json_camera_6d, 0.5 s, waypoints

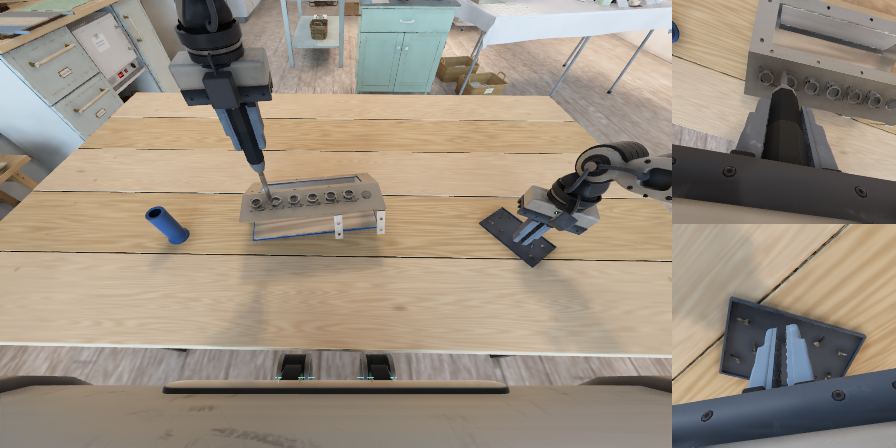R 434 31 530, -4 63 78, -88 -39 27, 7. L -145 -139 381, 0 57 82, 99 -10 7, 28. Base. Head 0 55. Camera 488, 0 -57 -82
{"right": {"position": [0.434, 0.031, 0.530], "rotation": [-0.471, 0.676, -0.567, -0.881, -0.388, 0.270], "gripper": 0.007}, "left": {"position": [-0.145, -0.139, 0.381], "rotation": [-0.122, -0.814, 0.568, 0.993, -0.102, 0.067], "gripper": 0.028}, "base": [0.000, 0.000, 0.000], "head": [0.000, 0.961]}

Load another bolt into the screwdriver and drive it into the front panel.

{"right": {"position": [0.437, 0.033, 0.543], "rotation": [-0.485, 0.540, -0.688, -0.865, -0.413, 0.285], "gripper": 0.009}, "left": {"position": [-0.144, -0.134, 0.386], "rotation": [-0.123, -0.815, 0.567, 0.992, -0.101, 0.070], "gripper": 0.000}, "base": [0.000, 0.000, 0.000], "head": [0.000, 0.960]}
